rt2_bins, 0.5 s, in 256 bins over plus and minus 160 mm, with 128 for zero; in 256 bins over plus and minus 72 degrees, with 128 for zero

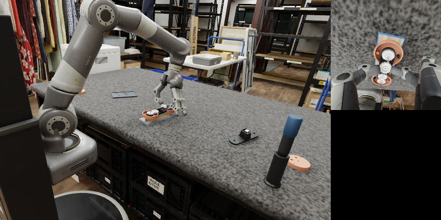R 509 -144 54, -26 5 -96, -3 -100 -4, 24, tips 0 -25 158, 30 104 173, 0 22 159, -30 95 176. Base. Camera -236 -680 427, 75 53 -40, 60 -80 7

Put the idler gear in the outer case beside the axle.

0 129 128 126 130 129 130 239 128 128 128 128 128 128 128 128 128 128 128 128 128 128 128
